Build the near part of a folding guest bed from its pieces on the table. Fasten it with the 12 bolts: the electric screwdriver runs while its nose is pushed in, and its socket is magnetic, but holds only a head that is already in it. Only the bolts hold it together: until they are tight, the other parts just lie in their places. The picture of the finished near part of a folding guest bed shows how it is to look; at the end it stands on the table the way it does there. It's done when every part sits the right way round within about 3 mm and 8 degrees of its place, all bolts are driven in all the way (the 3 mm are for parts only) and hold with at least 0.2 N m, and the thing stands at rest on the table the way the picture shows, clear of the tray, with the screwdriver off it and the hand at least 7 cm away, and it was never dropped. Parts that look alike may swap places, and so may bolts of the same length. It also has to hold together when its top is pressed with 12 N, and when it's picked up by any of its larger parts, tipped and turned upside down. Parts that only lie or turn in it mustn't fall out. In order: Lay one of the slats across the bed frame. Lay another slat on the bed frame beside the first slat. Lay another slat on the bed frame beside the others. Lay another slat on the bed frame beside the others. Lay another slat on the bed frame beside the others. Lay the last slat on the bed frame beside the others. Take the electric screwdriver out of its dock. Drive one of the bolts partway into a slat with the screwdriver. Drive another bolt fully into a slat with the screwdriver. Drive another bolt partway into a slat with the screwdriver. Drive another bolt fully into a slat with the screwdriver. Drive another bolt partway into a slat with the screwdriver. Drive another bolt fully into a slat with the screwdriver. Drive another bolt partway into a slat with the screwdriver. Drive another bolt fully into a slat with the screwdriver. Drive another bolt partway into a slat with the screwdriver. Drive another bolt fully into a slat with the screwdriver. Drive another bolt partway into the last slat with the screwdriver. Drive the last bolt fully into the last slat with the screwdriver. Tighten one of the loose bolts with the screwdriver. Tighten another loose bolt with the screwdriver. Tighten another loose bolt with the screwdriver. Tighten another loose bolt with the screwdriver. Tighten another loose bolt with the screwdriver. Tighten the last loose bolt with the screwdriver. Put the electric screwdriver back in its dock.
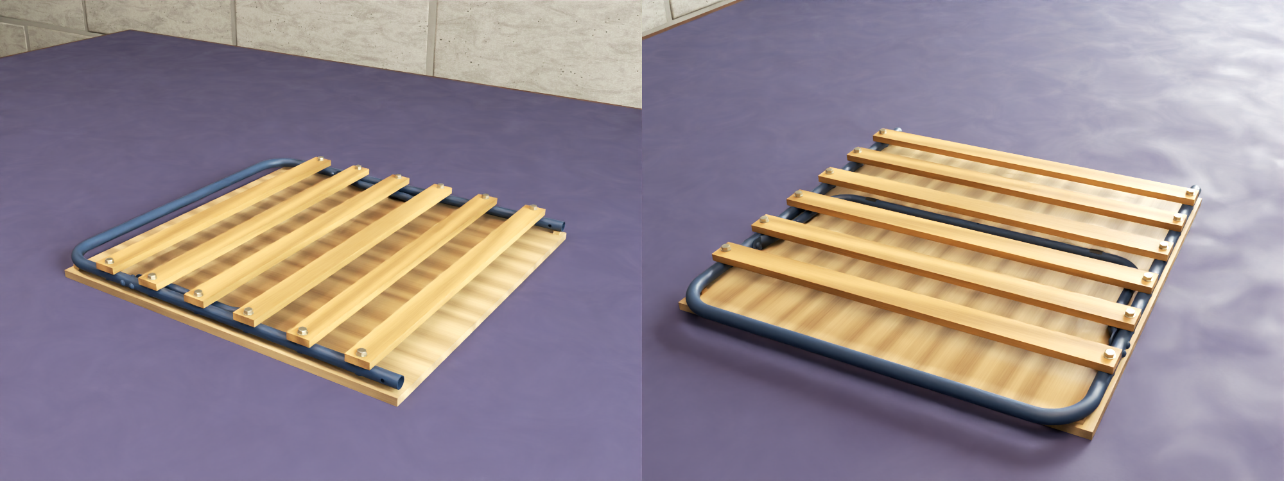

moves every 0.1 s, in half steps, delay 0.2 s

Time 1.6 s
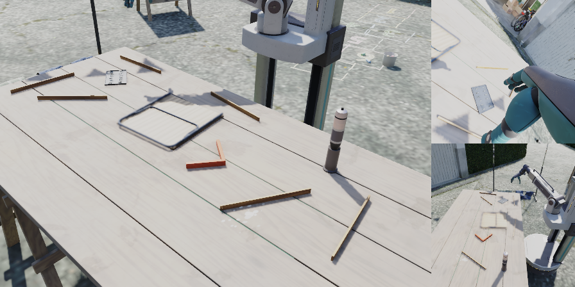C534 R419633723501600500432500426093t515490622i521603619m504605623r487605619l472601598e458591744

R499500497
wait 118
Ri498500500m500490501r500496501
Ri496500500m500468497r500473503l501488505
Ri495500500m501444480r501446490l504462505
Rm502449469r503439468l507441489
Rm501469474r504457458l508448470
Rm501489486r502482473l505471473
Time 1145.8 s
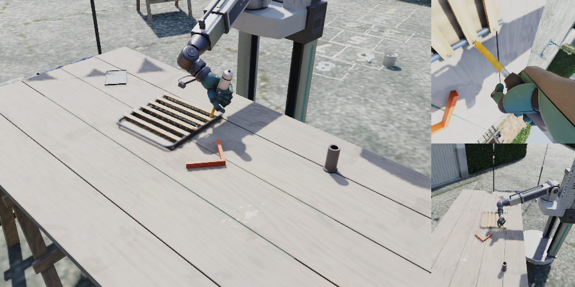C534 R511685580529538413575547546000t537565602i519531574m506528574r492526569l480527569e489642632

hold
Rm500500498
hold
Rt497505497
hold
R497500501
R497502501
Rm499501498
R499500502
R499500502l502501480
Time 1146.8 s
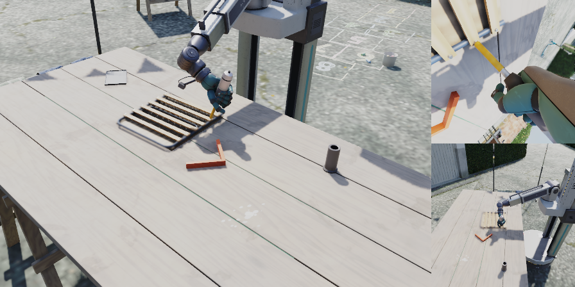C534 R511686580529538412575547546000t536565602i519531574m506529574r492526569l479527569e489643632

R497502501
hold
R497498501m501500498l503501480
hold
hold
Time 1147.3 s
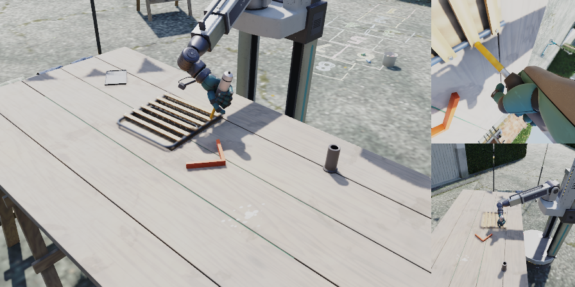C534 R511687581529539413575547546000t536565602i519531574m505529574r492526569l479527569e489644632

Rt497504497i501500490
hold
hold
Rm500499497
Ri501499490
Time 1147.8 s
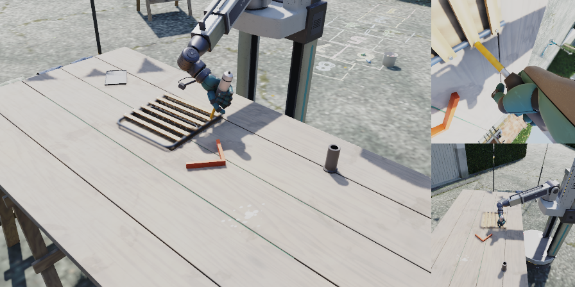C534 R511687581529539412575547546000t536566601i519532573m506529574r492526569l479527569e489644632

hold
hold
hold
hold
R495498502t498503499m500500498l504501479
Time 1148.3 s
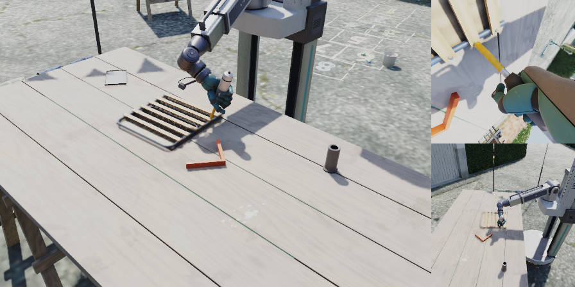C534 R511687581529539412575547546000t536566601i519532573m506529574r492526569l479527569e489644632

hold
R495498502
R495500502
R492498504498500495500l504501480
R487494506495500490500l503501480
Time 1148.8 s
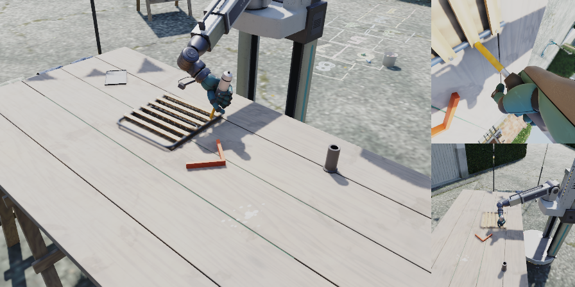C534 R511687581529539412575547546000t536565602i519532573m506529574r492526569l479527569e489644633

R482492511491500484500l504501481
R478492514487500476500
R476492515484498473500
R476494515484498473500
R478498514485500476500t499503498l504500481
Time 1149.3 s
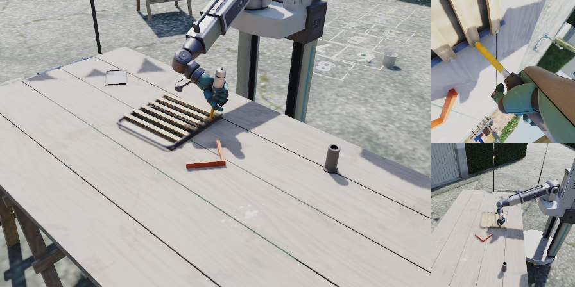C534 R508684583533527410582540542000t536565602i519532573m506529574r492526569l479527569e484647636

R482500511489500482500i502499490
R487500506493500489500
hold
hold
Rl503501481
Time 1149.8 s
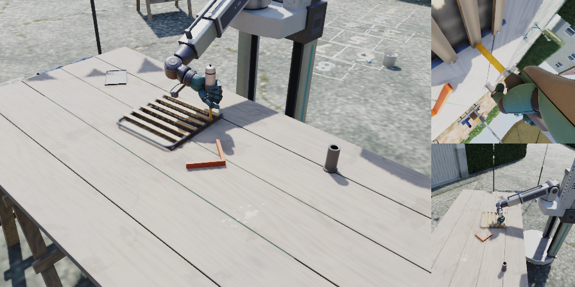C534 R505682585537513408587530539000t537565601i520532573m506529574r492526569l480527569e476654639

Ri501499490
hold
hold
hold
R497504501
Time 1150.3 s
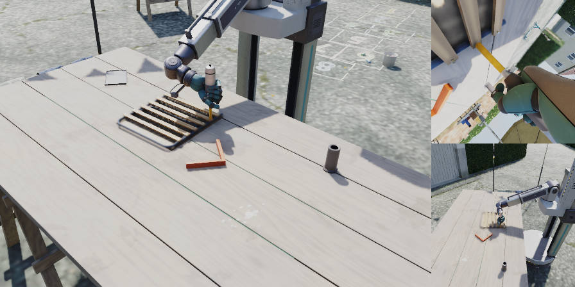C534 R505682585537513408587530539000t537565601i519532573m506529574r492526569l479527569e476655639

Ri500498490
hold
R498504499t498503499l503501482
hold
R500504500
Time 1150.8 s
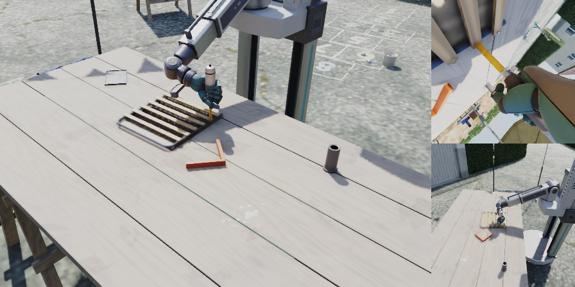C534 R505682585537513408587530539000t537565601i519531573m506529574r492526569l479527569e476655639

R500504500i501499490m500501498
hold
Rt497504498
R498506499
Rl504501482
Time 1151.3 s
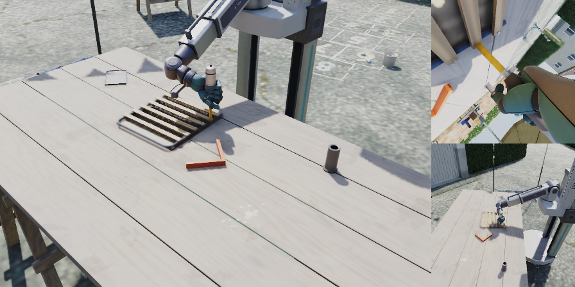C534 R505683585537513408587531539000t537565602i519531573m505529574r492526569l479527569e476655639

R498504499
Rm500500498
hold
Rt498505497
hold
R498506499
hold
Rm500499497
Rl503501482
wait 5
Rm500500498
hold
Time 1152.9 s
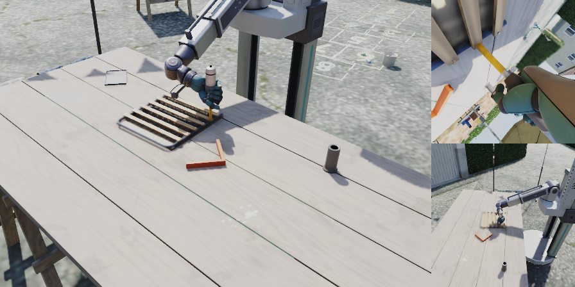C534 R505683585537513408587531539000t536565602i519531573m505529574r492526569l479527569e476655639

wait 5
R497504501
R497502501i501500490
R497500503
R504502499504500508500
R513506494511500517500m500501498
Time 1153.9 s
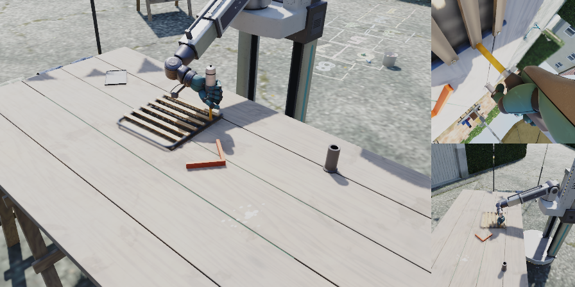C534 R505683585537513408587531539000t536565602i519531574m505529574r492526569l479527569e476655639

R518510489515500524500
R519508488516500527500
R521508488517500529500l503501483
R519508488517502529500i501499490
R518508489518502527500t499505497
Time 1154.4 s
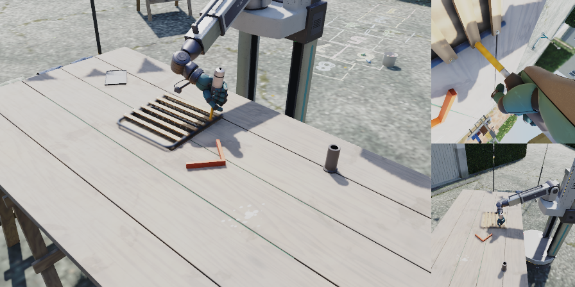C534 R509685582534529410580541543000t536565602i519532574m505529574r492526569l479527569e483648636

R518508491518500527500m501500497l503500483
R510506495514500520500
R503502499
hold
hold
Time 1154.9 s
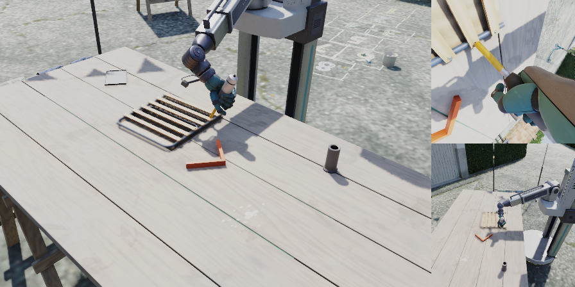C534 R513688580525546415570552549000t537566601i519532573m506529574r492526569l479527569e493641630

Rt498504498m500499497
hold
Rm499499497
hold
hold
Rr499503484
Rt497504498l504501483
hold
Rm500500497
hold
hold
hold
Rl503500483
hold
Rl504500483
Rl502502481
Ri500498490m501501498r500503483
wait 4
Rt498503498m500500497
hold
hold
Rl503502480
hold
hold
Rt498504498m500499497
Ri501499491
hold
hold
hold
Rm499500497
R496496499r500503484
R491486495499500497500
R484478486498500495500
R471480475495500490500l503501479
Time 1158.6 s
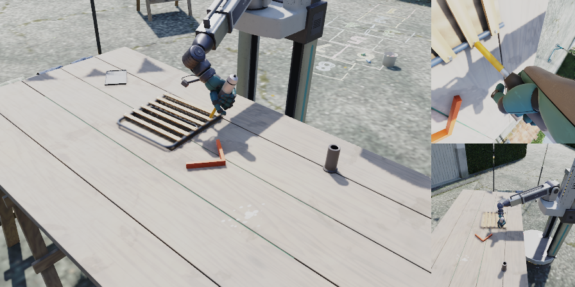C534 R513688580525546415571551549000t536565602i519531573m505529574r492526569l479527569e493641630

R463488466494500487500m500500498
R464494469493500489500
R474498478496500492500m501500498
R487502489498500495500
R493506495
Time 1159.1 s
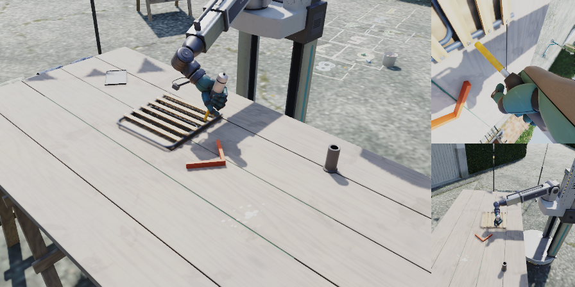C534 R506684573529539413575548546000t536565602i519531573m505529574r492526569l479527569e485641625

hold
hold
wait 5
R499500502
Rt498505498
R497500501
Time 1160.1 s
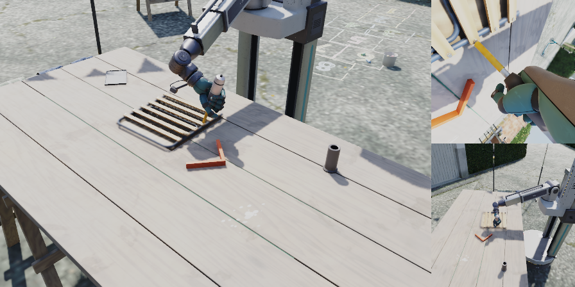C534 R505686571529538412576547546000t536565602i519531574m506529574r492526569l479527569e482643624

R497500501
R497502501m499500497
R497502501t498505497
R497502501i502499491
R497498501
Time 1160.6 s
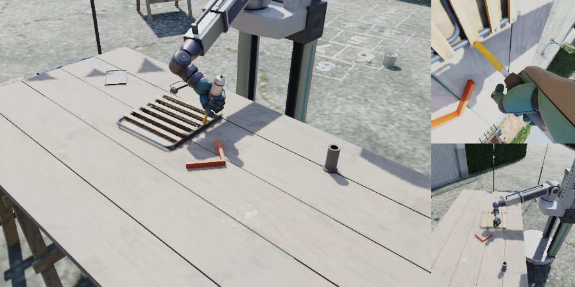C534 R505686571529538412576547546000t536565602i519531574m506529574r492526569l479527569e482644624

R497496501
Rl503501478
Rm501500497
Ri501499490
hold
